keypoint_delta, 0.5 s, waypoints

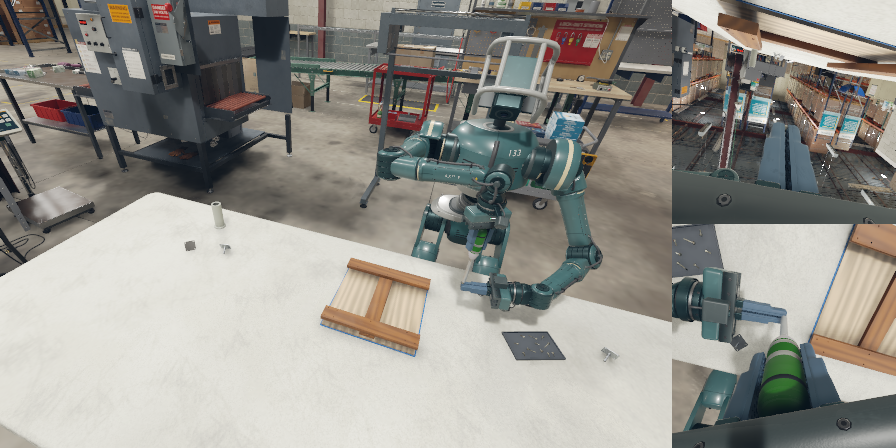R 421 555 728, 0 100 -1, -99 0 -17, 31. L 430 716 727, -96 10 26, -26 0 -96, 2. Base. Camera 1595, 2 56 82, 100 -4 0

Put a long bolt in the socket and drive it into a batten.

R498506502469500495531500505 L499500500502499505500499496 B500500500
